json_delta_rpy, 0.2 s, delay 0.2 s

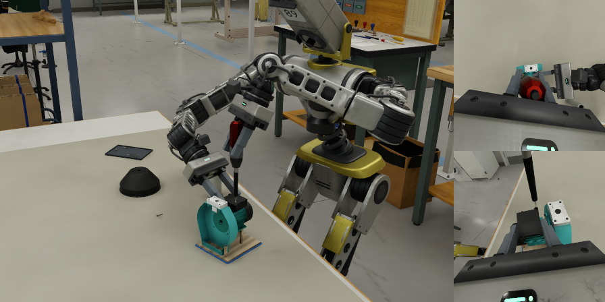R 498 74 129, -5 84 -54, 100 6 0, 46. L 526 117 278, 46 -12 -88, -27 -96 -1, 30. Base. Camera 1278 920 724, -62 -68 -38, -74 67 1

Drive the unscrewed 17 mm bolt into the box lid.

{"right": {"grip": 0.39}, "left": {"position": {"x": 0.2, "y": 0.0, "z": -2.1}, "grip": 0.00}}
